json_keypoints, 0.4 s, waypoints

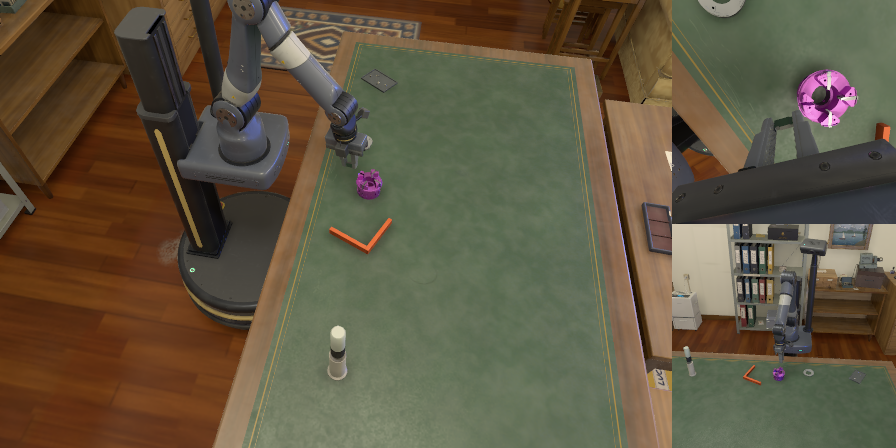R 402 -44 98, 11 10 -99, 97 -23 8, 22. Base. Camera 552 -1080 1205, -11 58 -80, 98 19 0
{"arm": {"points": [389.4, -55.9, 216.3, 381.8, -39.6, 95.8, 422.7, -49.1, 99.3]}, "base": [0.0, 0.0, 0.000]}

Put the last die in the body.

{"arm": {"points": [428.3, -75.0, 206.5, 431.7, -44.5, 90.1, 449.8, -53.3, 90.1]}}
